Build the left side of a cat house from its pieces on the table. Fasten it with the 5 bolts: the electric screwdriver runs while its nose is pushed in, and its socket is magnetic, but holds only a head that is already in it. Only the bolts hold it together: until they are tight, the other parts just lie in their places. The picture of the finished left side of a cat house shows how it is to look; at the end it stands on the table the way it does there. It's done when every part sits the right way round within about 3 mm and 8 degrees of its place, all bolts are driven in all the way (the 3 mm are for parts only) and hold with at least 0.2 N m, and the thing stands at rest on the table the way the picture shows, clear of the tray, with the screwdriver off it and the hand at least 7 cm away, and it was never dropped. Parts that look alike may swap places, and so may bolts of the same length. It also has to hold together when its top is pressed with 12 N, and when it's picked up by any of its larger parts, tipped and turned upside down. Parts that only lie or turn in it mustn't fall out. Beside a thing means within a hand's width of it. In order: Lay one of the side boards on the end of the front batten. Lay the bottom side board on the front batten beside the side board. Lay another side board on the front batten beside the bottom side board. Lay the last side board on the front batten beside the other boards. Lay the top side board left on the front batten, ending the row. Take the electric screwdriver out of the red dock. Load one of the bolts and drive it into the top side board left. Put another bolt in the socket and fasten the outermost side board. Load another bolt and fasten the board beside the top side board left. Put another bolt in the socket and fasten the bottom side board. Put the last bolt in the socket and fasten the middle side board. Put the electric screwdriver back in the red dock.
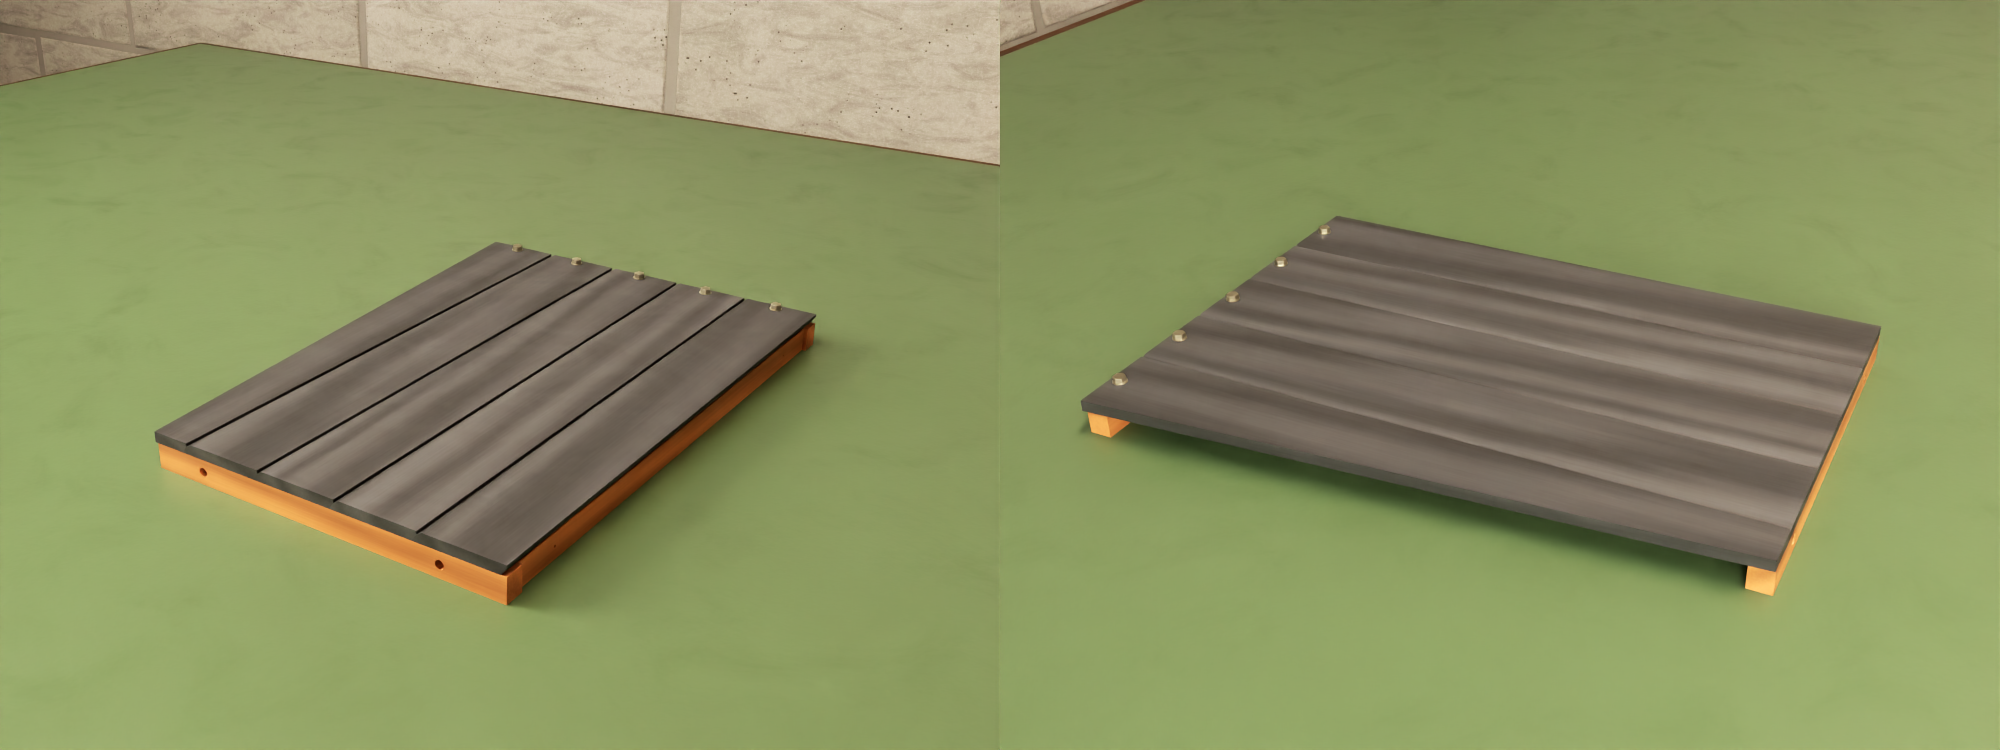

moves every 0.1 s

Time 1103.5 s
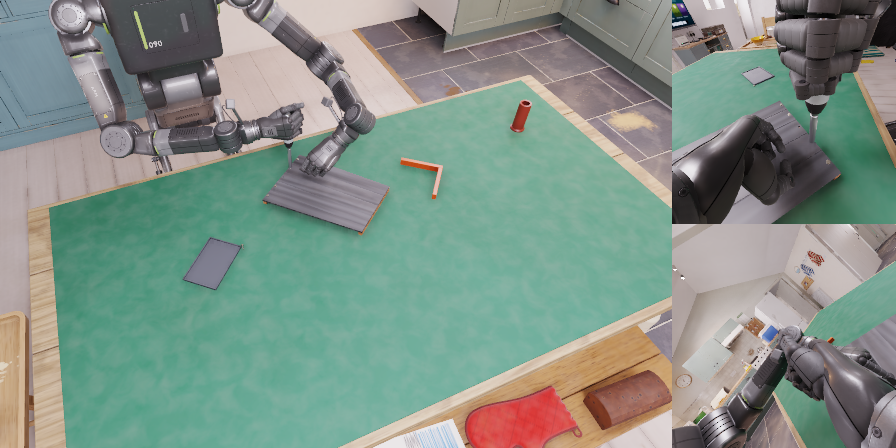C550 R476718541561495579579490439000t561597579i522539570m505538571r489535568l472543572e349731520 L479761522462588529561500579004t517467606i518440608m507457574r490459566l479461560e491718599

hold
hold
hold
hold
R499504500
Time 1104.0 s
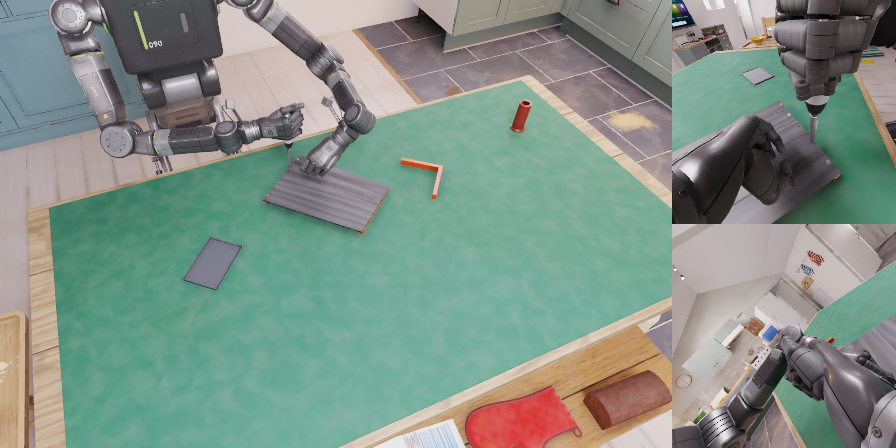C550 R476718541561495579579490439000t561597579i522539570m505538571r489535568l472543572e349731520 L479761522462588529561500579004t517467606i518440608m507457574r490459566l479461560e491718599

hold
hold
hold
hold
hold
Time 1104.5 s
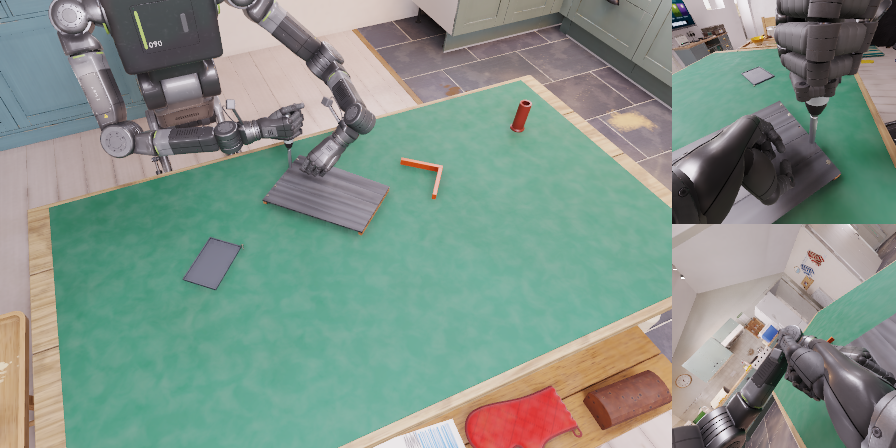C550 R476718541561495579579490439000t561597579i522539570m505538571r489535568l472543572e349731520 L479761522462588529561500579004t517467606i518440608m507457574r490459566l479461560e491718599

hold
R498503500
R498504499
hold
R499504500
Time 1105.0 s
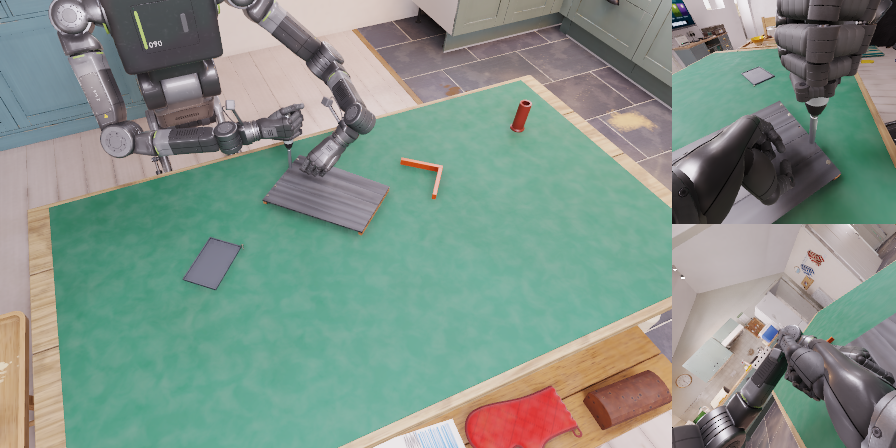C550 R475719541560495580579490439000t561597579i522539570m505538571r489535568l472543572e349732521 L479761522462588529561500579004t517467606i518440608m507457574r490459566l479461560e491718599

R499504500
R499505500
hold
hold
R500504500
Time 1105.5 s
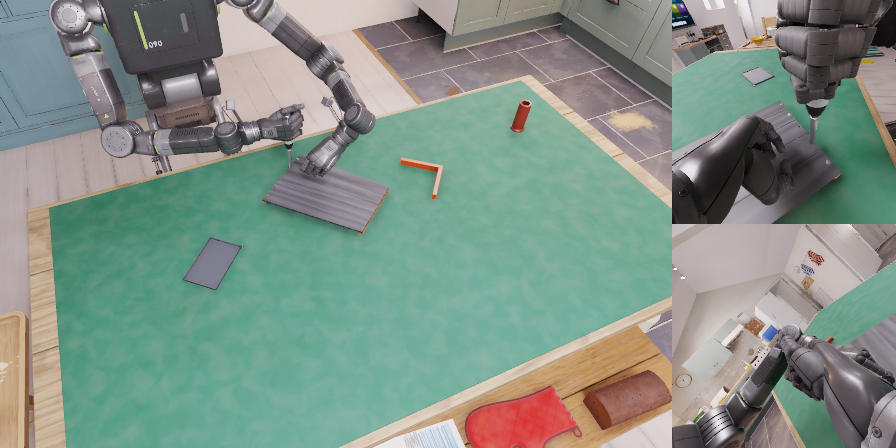C550 R476719541560495579579490439000t561597579i522539570m505538571r489535568l472543572e349732521 L479761522462588529561500579004t517467606i518440608m507457574r490459566l479461560e491718599

hold
hold
hold
hold
hold
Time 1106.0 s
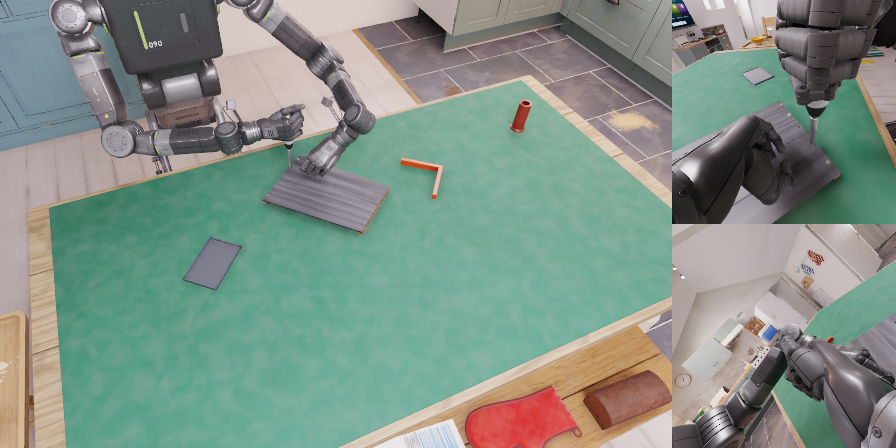C550 R476719541560496580579490440000t561597579i522538570m505537570r489534567l472542572e349732521 L479761522462588529561500579004t517467606i518440608m507457574r490459566l479461560e491718599

Rt501500501i500502495m500503494r500502495l500500498
Rt502499501
hold
Rt502499500
hold
hold
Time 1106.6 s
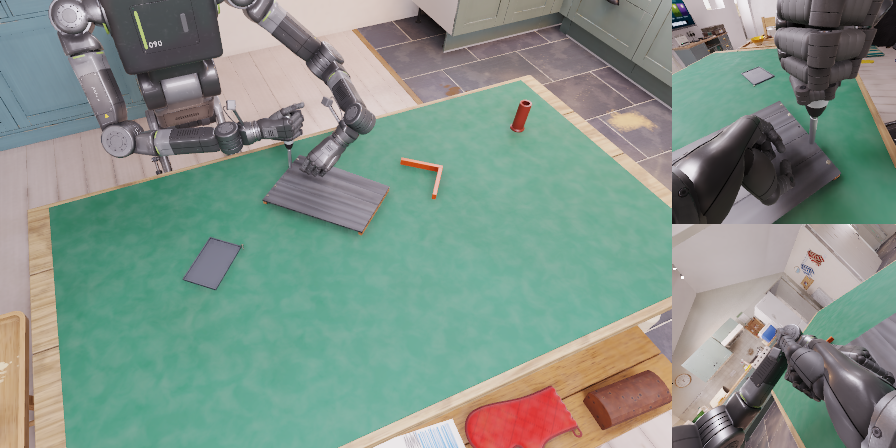C550 R476719541561496579579490439000t564596580i522538570m505537570r489534567l472542572e349732521 L479761522462588529561500579004t517467606i518440608m507457574r490459566l479461560e491718599

R497502498
R495500497
R494500501499500498500e496504505
R493501508494500496500
R491504517489500494500
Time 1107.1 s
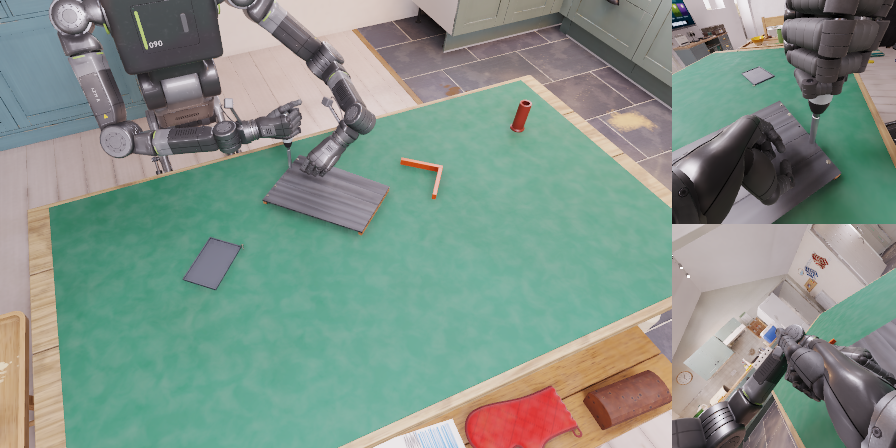C550 R474719543560498580579484440000t565595580i522538570m505537570r489534567l472542572e348732521 L479761522462588529561500579004t517467606i518440608m507457574r490459566l479461560e491718599

R489507523486500493500
R488510526483500493500e492513522
R487512527482500492500e491512523
R488513525483500492500
R490512520486500493500
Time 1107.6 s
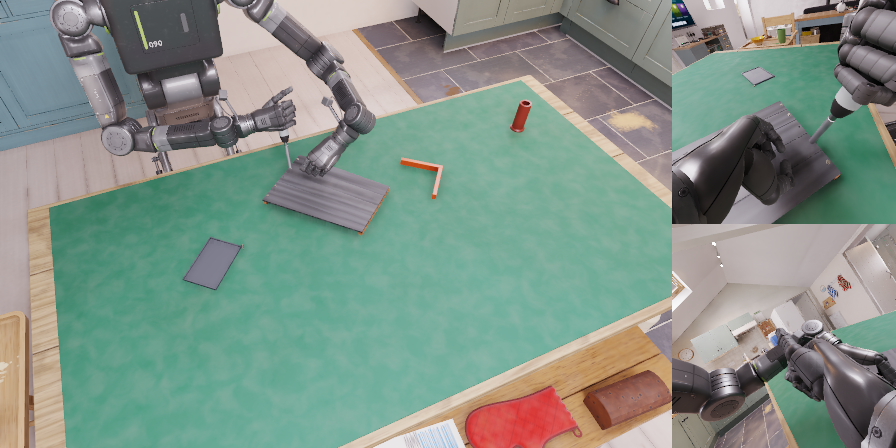C550 R469724556561513578575459448000t565595580i522538570m505537570r489534567l472542572e344738531 L479761522462588529561500579004t517467606i518440608m507457574r490459566l479461560e491718599

R493507512491500496500
R496502505
R498496501
R498493502
R497492503
